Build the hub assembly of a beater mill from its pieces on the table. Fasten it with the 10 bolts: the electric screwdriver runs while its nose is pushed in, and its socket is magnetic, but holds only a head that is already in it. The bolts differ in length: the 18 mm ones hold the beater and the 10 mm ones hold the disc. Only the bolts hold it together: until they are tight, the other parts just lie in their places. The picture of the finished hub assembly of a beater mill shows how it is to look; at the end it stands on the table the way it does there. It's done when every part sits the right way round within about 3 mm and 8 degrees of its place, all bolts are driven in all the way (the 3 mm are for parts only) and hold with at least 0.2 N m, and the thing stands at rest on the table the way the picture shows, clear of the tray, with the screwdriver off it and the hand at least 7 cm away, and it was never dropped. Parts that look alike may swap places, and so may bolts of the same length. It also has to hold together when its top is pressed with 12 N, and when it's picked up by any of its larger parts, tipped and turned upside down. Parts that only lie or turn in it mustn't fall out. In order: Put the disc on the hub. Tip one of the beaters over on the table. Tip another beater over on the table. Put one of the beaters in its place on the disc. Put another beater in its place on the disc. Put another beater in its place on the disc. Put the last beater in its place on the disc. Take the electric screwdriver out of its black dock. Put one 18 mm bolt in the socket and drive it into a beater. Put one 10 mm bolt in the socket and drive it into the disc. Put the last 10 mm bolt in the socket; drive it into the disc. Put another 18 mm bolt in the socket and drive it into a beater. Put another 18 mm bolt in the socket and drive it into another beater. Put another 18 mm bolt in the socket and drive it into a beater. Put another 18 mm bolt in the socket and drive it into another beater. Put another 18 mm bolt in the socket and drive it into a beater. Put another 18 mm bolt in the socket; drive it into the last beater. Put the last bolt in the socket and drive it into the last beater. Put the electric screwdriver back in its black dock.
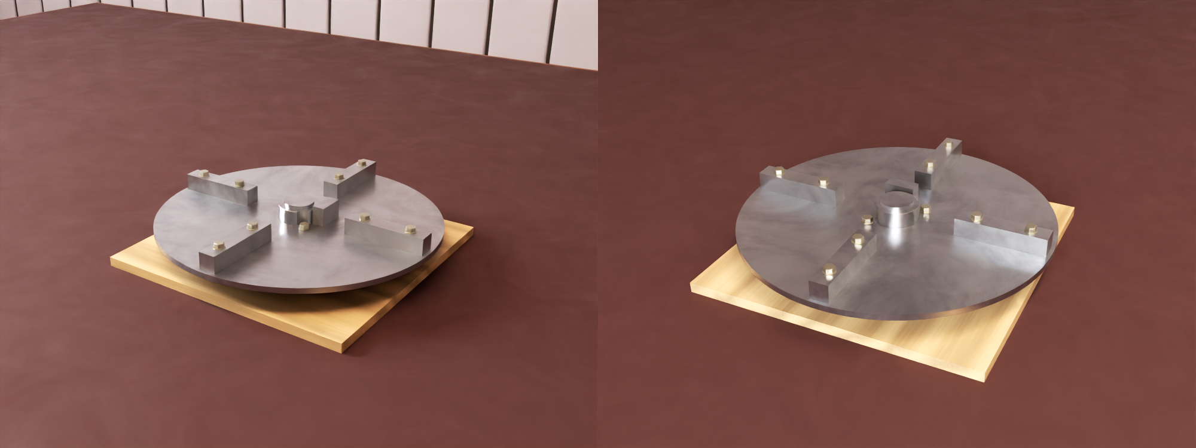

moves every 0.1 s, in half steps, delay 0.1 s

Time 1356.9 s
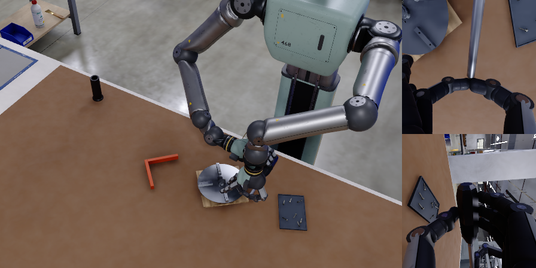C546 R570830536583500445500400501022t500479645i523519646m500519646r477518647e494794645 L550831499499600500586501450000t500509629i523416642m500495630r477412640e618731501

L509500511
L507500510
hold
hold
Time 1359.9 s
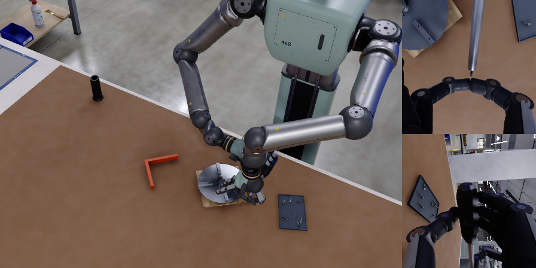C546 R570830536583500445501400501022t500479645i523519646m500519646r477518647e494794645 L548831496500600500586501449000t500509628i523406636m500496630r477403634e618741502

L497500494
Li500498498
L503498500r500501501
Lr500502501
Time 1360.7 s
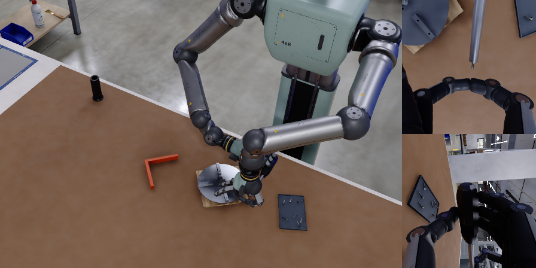C546 R570830536583500445501400501022t500479645i523519646m500519646r477518647e494794645 L547832494500600500586501450000t500509628i523403634m500496630r477404634e617744503

Lr500501501
hold
hold
hold
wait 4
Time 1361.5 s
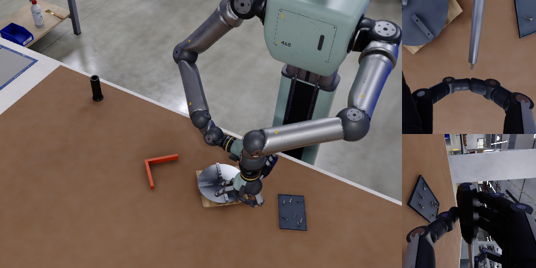C546 R570830536583500445501400501022t500479645i523519646m500519646r477518647e494794645 L547831494499600500586501449000t500509628i523402633m500496630r477405635e617744503

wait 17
Rt500527487
hold
hold
hold
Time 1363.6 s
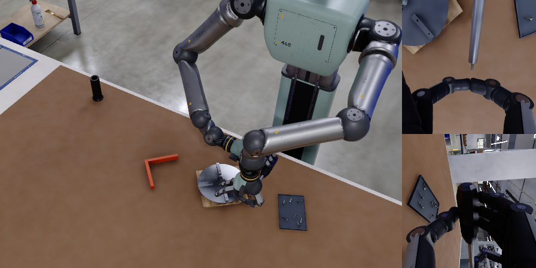C546 R570830536583500445501400501022t500479645i523519646m500519646r477518647e494794645 L547831494499600500586501449000t500509628i523402633m500496630r477405635e617744503

hold
hold
hold
hold
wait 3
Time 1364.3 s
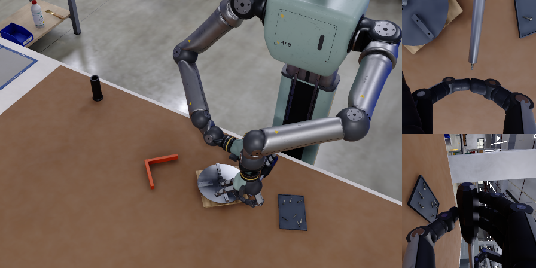C546 R570830536583500445500400501022t500479645i523519646m500519646r477518647e494794645 L547831494499600500586501449000t500509628i523402633m500496630r477405635e617744503

hold
hold
hold
hold
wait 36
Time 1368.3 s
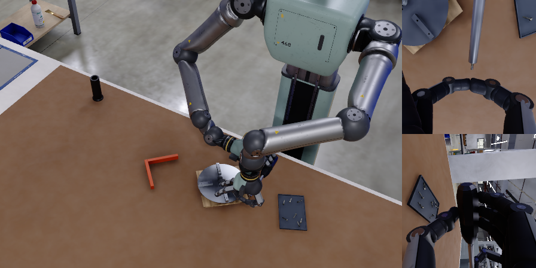C546 R570830536583500445501400501022t500479645i523519646m500519646r477518647e494794645 L547831494499600500586501449000t500509628i523402633m500496630r477405635e617744503

hold
hold
hold
hold
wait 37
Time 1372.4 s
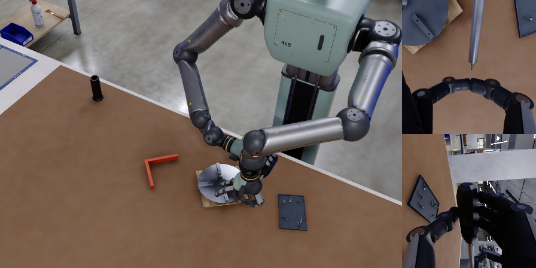C546 R570830536583500445500400501022t500479645i523519646m500519646r477518647e494794645 L547831494499600500586501449000t500509628i523402633m500496630r477405635e617744503

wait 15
R500494503501500499500 L504494498m500499500r500499499
R496488507507500496500 L510486493t500503500i500498498m500496500r500496497
R490476510515500490500 L519476483t500506501i500496496m500491501r500493495e511470488
R486462514525502482500 L532470475t500507501m500491501e522452483
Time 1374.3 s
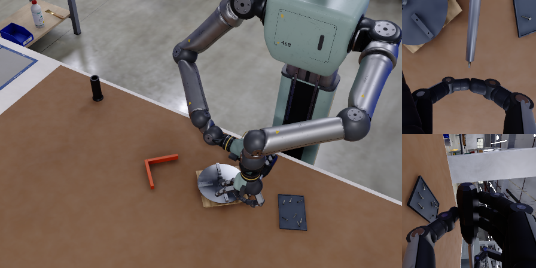C546 R569828537583500445498400497022t500479645i523519646m500519646r477518647e493793647 L548830493499600500586501449000t500509628i523402633m500494630r477403634e618741502

R475454518532502478500 L547470465t500505500r500496496e536448479
R468450519539502474500e484480531 L563476458t500503500i500498498e548450476
R461454515543502472500 L571486455e555456478
R459454508543502469500 L577496460r500496496e559460482
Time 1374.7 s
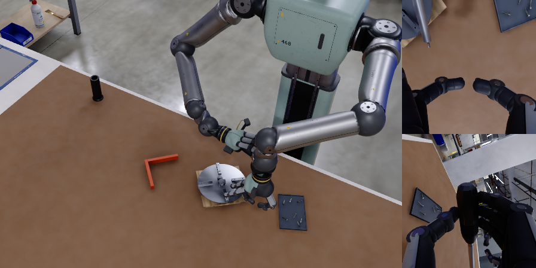C546 R564820540583501444483405475022t500479645i523519646m500519646r477518647e491789652 L556825486499600500586500449011t500515629i523402633m500486631r477400631e626733498

R456454502542502471500e488480516 L574504474i500498498r500496496e556464485
R456460502542502471500 L573518495r500496496e555476489
R450466500542502471500 L568528521501498501500i500497497r500496496
R445468491542502471500 L560528541501496501500r500496496
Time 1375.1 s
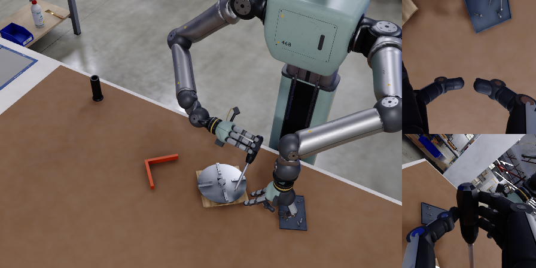C546 R554812541582502442464424446022t500479645i523519646m500519646r477518647e487786657 L572827481499600500586500449012t500515629i523404635m500486631r477401632e639725495

R443476487542502471500r500485494 L559534554501496501500i500495496r500496496
R440482484543502469500 L558540561501496501500
R440488482542502471500 L552540555500498503500
R437492479542502471500t500527487e491490469 L549540553501498501500i500496496
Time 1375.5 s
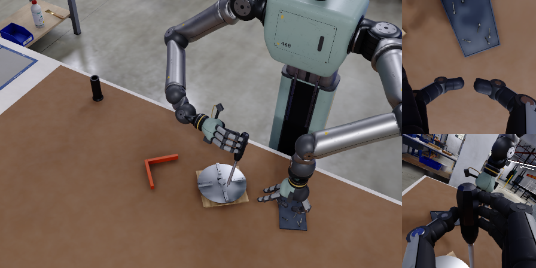C546 R539806537581503442448459425022t500479645i523519646m500519646r477518647e484784655 L586835493498600501588502452012t500516629i523402633m500486631r477402633e654731493

R443500479539502474500 L538542544503498503500i500496497r500496496
R450508483535502478500 L526546533501498501500
R463516487525502482500 L517552522i500496496
R479516491514502491500 L507550510i500498498
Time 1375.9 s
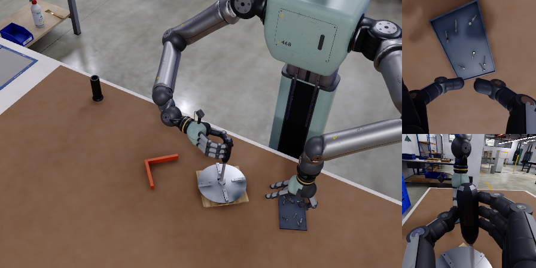C546 R528807533581505442443489419022t500479645i523519646m500519646r477519647e483782650 L593844501497600502588504453012t500516629i523399631m500486631r477402633e658735494

R490516496507500496500 L503548503r500496496
R497510500 L504544501
R501506501 L504532501
L503520500
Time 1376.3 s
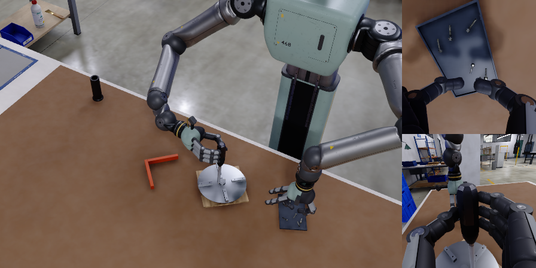C546 R525811532581505442442497419022t500479645i523520646m500519646r477519647e483783647 L594855502497600502588503454012t500516629i523397629m500486631r477402633e657743495

L501510501r500496496
hold
hold
hold
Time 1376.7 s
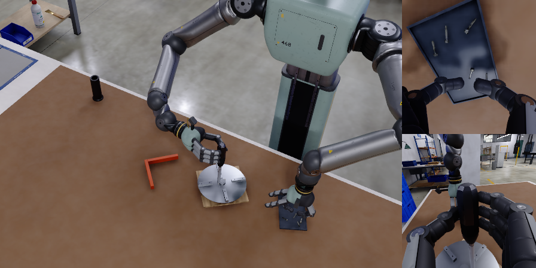C546 R525811532581505442442497419022t500479645i523520646m500519646r477519647e483783647 L594858502497600502588504454012t500516629i523397629m500486631r477402633e657744495

Lr500496496
L503500500
hold
hold
L501498501
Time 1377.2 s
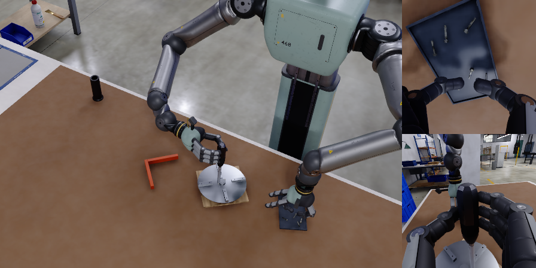C546 R525811532581505442442497419022t500479645i523520646m500519646r477519647e483783647 L594858502497600502588504454012t500516629i523397629m500486631r477403634e657744495

Lr500496496
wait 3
Lr500496497
hold
hold
Lr500496496
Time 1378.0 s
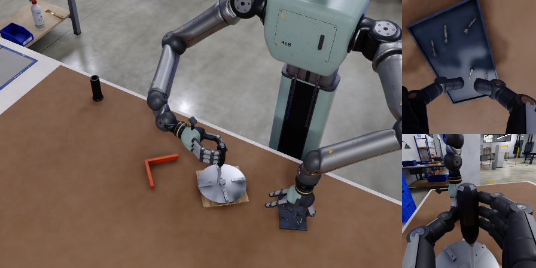C546 R525811532581505442442497419022t500479645i523520646m500519646r477519647e483783647 L594858502497600502588504454012t500516629i523397629m500486631r477402633e657744495

Lr500496497
hold
hold
hold
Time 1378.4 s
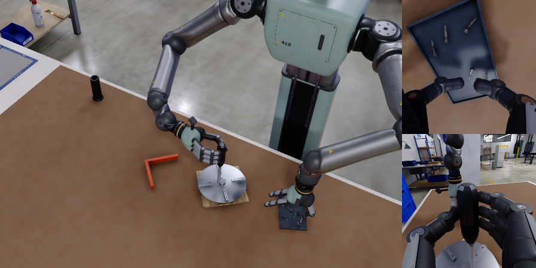C546 R525811532581505442442497419022t500479645i523520646m500519646r477519647e483783647 L594858502497600502588504454012t500516629i523397629m500486631r477398630e657744495

hold
Rt500527488
hold
hold
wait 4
